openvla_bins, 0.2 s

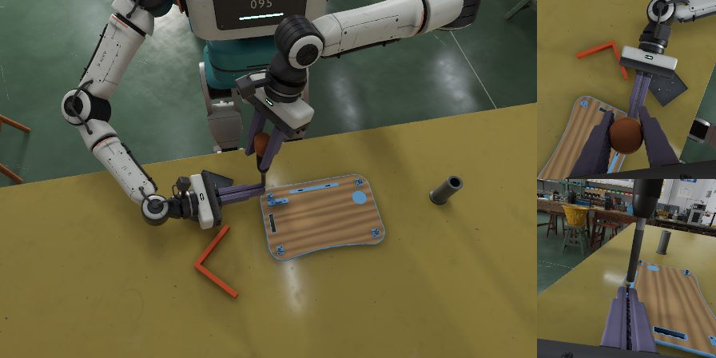R -24 27 876, 92 -18 35, 32 85 -42, 2. L -21 -48 708, -26 62 74, -68 -66 32, 35. Base. Camera 871, 0 -44 -90

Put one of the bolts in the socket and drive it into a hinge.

128 128 128 128 128 128 0 128 129 130 128 129 129 49 128 128 128
